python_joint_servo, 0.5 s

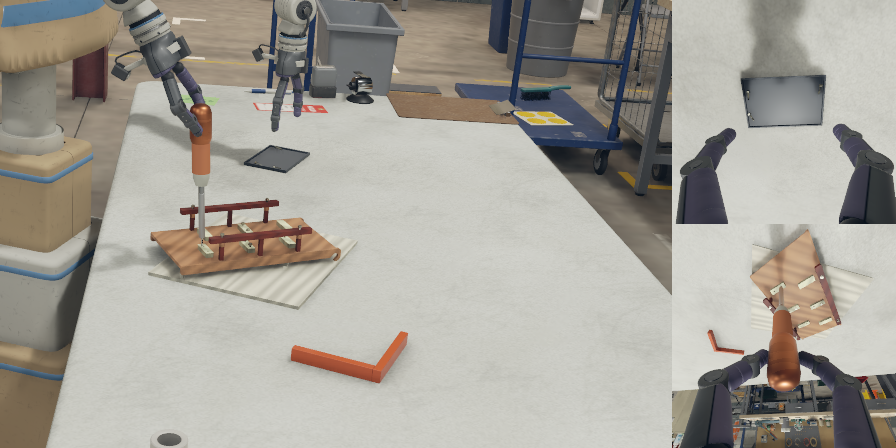R joints 113 38 -112 130 -67 -22 82, 425 -216 243, 50 10 -86, -14 99 3, 29, tips 0 -24 145, 0 22 146. L joints 86 51 -102 91 -73 -3 36, 390 384 98, 0 0 -100, 6 100 0, 114, tips 0 66 146, 0 -65 147. Torso joints 535. Base. Camera 1027 -1787 739, -21 91 -36, 96 26 9
right.servo_j([1.964, 0.656, -1.947, 2.263, -1.167, -0.391, 1.429])
right.gripper.move(0.029)
right.move_thumb(0.000, -0.024, 0.145)
right.move_index(0.000, 0.022, 0.146)
left.servo_j([1.494, 0.893, -1.787, 1.586, -1.278, -0.059, 0.629])
left.gripper.move(0.114)
left.move_thumb(0.000, 0.066, 0.146)
left.move_index(0.000, -0.065, 0.147)
torso.move(0.535)
base.move(0.000, 0.000, 0.000)

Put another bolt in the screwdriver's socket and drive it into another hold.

right.servo_j([1.964, 0.656, -1.947, 2.264, -1.167, -0.392, 1.430])
right.gripper.move(0.014)
right.move_thumb(0.000, 0.000, 0.135)
right.move_index(0.000, -0.012, 0.130)
left.move_thumb(0.000, 0.065, 0.146)
